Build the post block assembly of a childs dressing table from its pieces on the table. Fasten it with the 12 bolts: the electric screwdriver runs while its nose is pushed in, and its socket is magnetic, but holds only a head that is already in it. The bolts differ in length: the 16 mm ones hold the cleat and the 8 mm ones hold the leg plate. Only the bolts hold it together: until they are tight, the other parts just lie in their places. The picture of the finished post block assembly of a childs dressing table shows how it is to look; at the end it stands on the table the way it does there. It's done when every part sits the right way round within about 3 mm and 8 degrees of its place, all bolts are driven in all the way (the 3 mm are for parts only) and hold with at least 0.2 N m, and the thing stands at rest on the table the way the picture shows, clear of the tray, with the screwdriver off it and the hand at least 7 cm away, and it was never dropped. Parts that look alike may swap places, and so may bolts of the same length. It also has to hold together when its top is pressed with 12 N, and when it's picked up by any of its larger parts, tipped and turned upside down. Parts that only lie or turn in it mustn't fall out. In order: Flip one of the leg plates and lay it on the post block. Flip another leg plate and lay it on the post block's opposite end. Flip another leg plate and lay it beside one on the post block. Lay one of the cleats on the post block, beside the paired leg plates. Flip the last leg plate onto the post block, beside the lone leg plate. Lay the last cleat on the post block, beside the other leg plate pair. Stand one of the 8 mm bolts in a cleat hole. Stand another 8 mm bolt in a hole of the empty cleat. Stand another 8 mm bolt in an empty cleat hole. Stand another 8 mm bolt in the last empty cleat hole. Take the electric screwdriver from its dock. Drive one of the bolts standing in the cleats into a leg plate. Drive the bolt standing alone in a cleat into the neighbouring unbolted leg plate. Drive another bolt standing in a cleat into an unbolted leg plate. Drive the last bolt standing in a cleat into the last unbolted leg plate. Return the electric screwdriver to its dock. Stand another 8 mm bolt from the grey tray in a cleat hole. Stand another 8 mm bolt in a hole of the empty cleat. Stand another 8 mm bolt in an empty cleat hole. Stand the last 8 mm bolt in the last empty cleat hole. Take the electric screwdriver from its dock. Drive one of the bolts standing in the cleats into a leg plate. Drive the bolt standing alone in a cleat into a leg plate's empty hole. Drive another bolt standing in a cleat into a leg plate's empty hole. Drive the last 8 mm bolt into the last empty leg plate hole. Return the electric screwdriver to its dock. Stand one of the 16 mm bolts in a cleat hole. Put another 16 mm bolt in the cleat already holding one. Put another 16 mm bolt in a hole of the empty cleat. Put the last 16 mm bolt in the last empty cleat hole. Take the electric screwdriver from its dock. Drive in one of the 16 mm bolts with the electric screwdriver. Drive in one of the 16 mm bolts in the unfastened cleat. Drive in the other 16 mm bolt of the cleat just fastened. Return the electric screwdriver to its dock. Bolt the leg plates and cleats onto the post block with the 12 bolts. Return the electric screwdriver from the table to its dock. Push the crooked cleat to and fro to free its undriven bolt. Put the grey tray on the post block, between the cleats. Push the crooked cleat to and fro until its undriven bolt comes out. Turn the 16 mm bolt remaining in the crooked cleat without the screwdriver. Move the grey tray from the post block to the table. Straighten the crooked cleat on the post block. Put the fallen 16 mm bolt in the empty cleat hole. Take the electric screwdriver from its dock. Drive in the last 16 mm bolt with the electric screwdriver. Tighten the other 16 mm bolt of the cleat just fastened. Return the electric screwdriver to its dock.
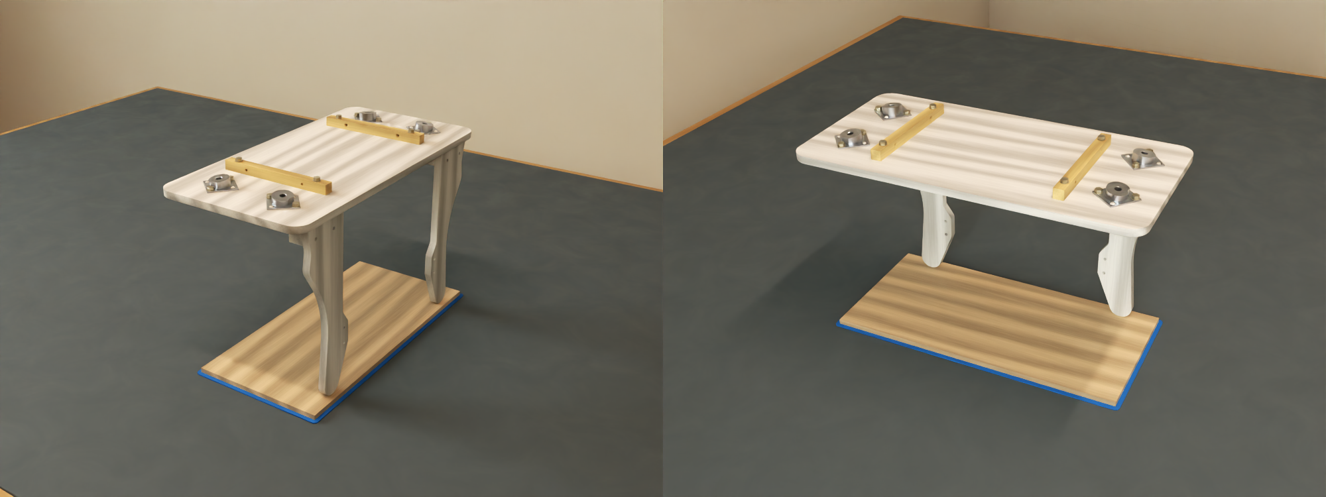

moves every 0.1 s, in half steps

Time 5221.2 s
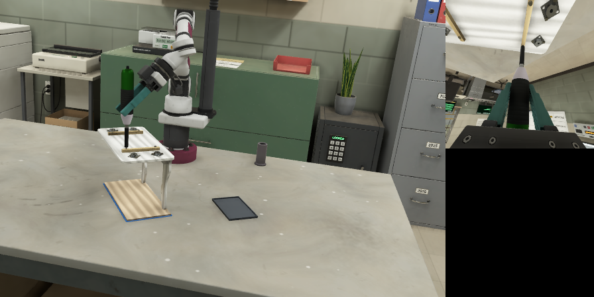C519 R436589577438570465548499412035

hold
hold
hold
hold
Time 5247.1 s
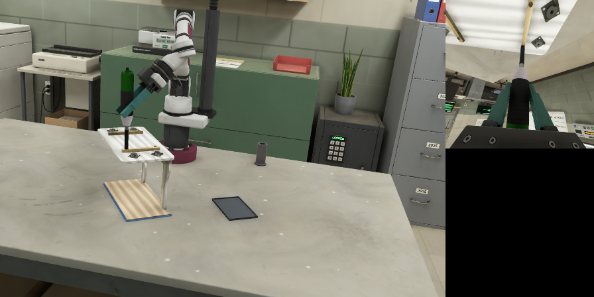C519 R436590577438570465549499413035

R500490500
R500484500
R500472500
R501468502
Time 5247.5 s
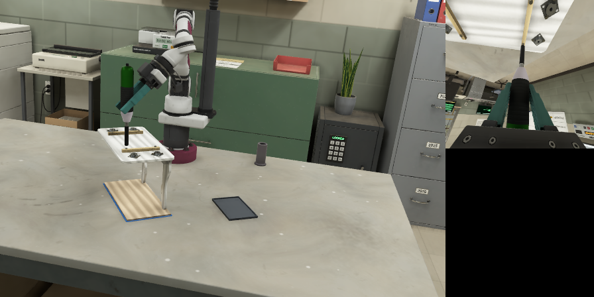C519 R436586577438571465549500413035

R514470505
R528476511
R547486520
R564494530
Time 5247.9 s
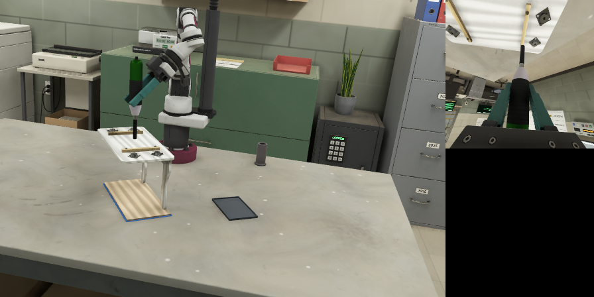C519 R443582580438570465549499413035

R571502535
R564508532
R545510524
R525512514
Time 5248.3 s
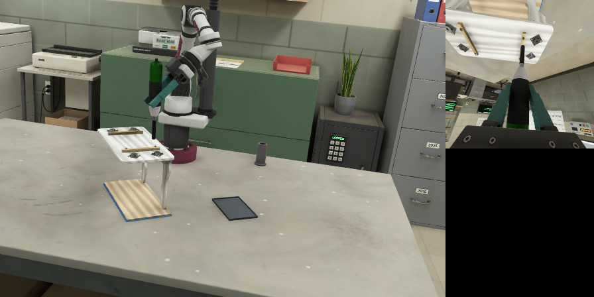C519 R454584586438570465549499413035

R512512506
R504508502
R501504502
hold
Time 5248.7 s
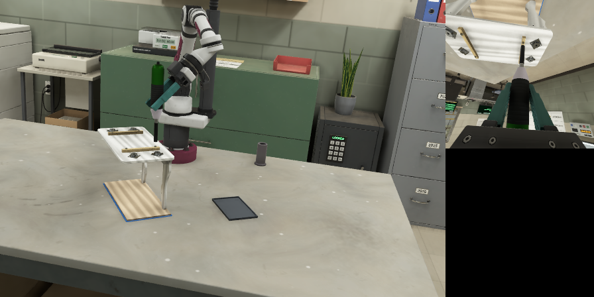C519 R455586586438570465549499413035

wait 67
R500500500
R500502500
R500504500
R502504499
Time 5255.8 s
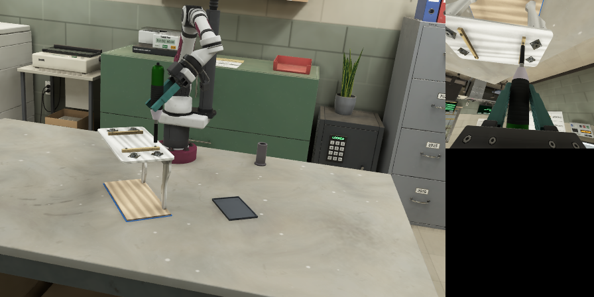C519 R455586586438570465549499413035

R503504500
R501506502
R500506500
R500504500
